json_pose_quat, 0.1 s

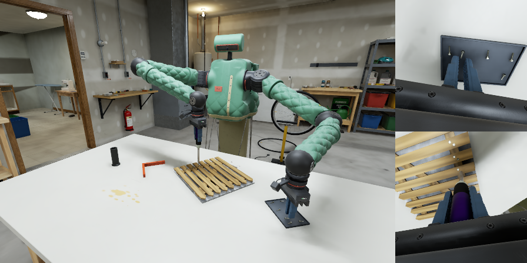R 684 70 186, -1 1 -100, -57 -82 0, 29. L 857 557 30, 0 0 -100, -84 -55 0, 11. Base. Camera 1536 539 539, -83 -46 -31, -48 88 0
{"right": {"position": [0.684, 0.070, 0.186], "rotation": [0.003, -0.955, 0.296, 0.005], "gripper": 0.029}, "left": {"position": [0.857, 0.557, 0.030], "rotation": [0.000, 0.879, -0.476, -0.001], "gripper": 0.011}, "base": [0.000, 0.000, 0.000]}

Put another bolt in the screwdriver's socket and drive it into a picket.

{"right": {"position": [0.682, 0.072, 0.184], "gripper": 0.019}, "left": {"position": [0.858, 0.556, 0.024], "rotation": [0.002, 0.878, -0.478, -0.002]}}
